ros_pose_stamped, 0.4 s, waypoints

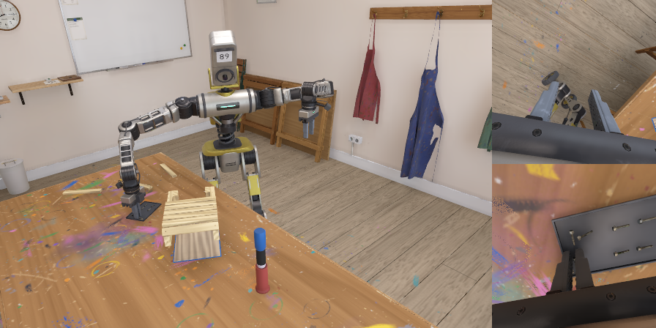R 434 -486 19, 0 0 -100, -86 51 0, 7. L 380 332 283, 0 0 -100, 69 -72 0, 46. Base. Camera 1863 -214 868, -90 15 -42, 19 98 -6
right_pose: {position: {x: 0.4344, y: -0.4863, z: 0.0190}, orientation: {x: 0.495, y: -0.869, z: -0.001, w: 0.001}}
right_gripper: {position: 0.0066}
left_pose: {position: {x: 0.3797, y: 0.3323, z: 0.2827}, orientation: {x: 0.928, y: 0.373, z: -0.001, w: 0.001}}
left_gripper: {position: 0.0459}
base: {forward: 0.0000, left: 0.0000, turn_left: 0.000}

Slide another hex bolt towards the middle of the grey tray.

right_pose: {position: {x: 0.4335, y: -0.4860, z: 0.0170}, orientation: {x: 0.495, y: -0.869, z: -0.001, w: 0.000}}
right_gripper: {position: 0.0075}
left_pose: {position: {x: 0.3796, y: 0.3321, z: 0.2828}, orientation: {x: 0.928, y: 0.373, z: -0.001, w: 0.001}}
